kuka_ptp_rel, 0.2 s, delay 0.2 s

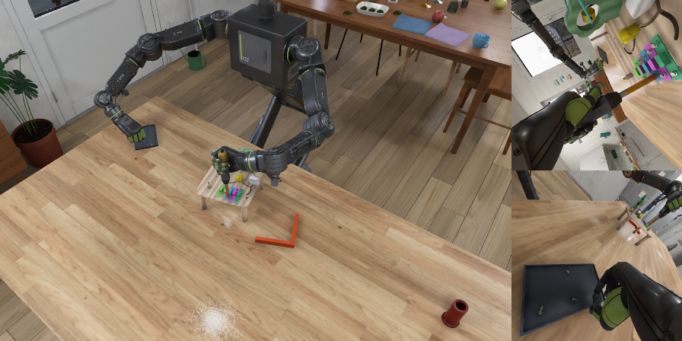R joints 83 35 -113 41 -34 77 71, 551 -288 778, 0 1 -100, -18 98 1, 0, tips 18 39 106, 19 52 108, 6 44 69, -10 41 62, -22 40 56. L joints 60 38 -30 58 114 -75 -150, 661 243 994, 83 -47 -30, 51 85 8, 0, tips 65 -96 79, 21 -31 74, 5 -28 61, -11 -28 56, -27 -35 65. Torso joints 358. Base. Camera 1253 895 1890, -55 -43 -71, -60 80 -2

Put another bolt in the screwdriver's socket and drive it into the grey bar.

R: PTP_REL {A1 -0.76, A2 0.00, A3 2.60, A4 -2.23, A5 1.96, A6 5.12, A7 -6.55}
L: PTP_REL {A1 3.79, A2 -1.44, A3 -4.74, A4 1.04, A5 -6.17, A6 -0.17, A7 4.88}
